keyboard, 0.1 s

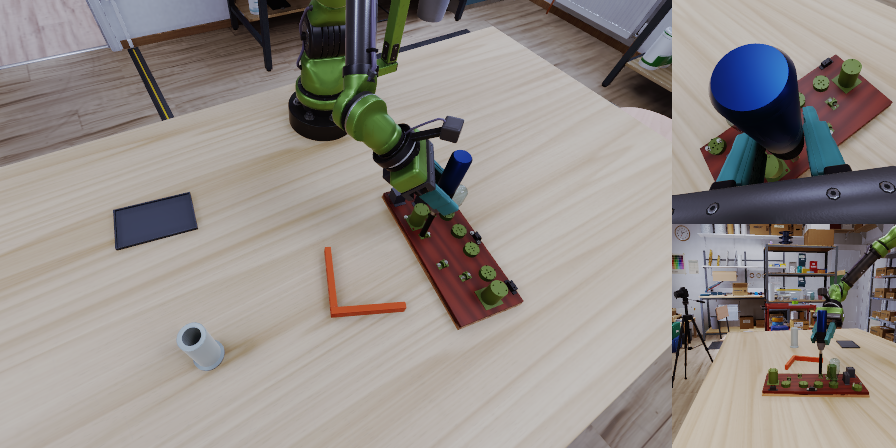R 216 440 364, 75 65 -9, -12 0 -99, 37. Camera 588, 6 83 56, 100 -7 0

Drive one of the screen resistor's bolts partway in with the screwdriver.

> x36
